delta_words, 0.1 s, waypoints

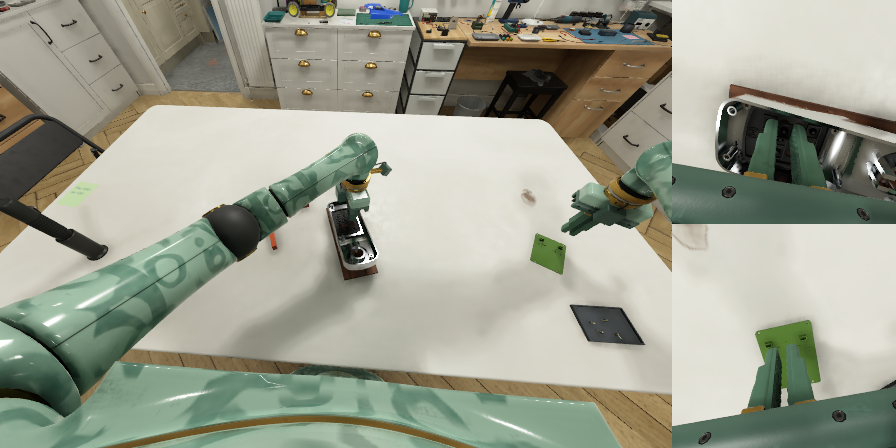R 602 480 315, -1 100 0, 83 0 -55, 8. L 45 509 387, 0 100 1, 22 1 -97, 15. Base. Camera 1311, 0 82 57, 100 0 0

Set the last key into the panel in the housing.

R right 0 tipaway 0 open 1 L left 1 down 7 near 1 close 5 B500500500
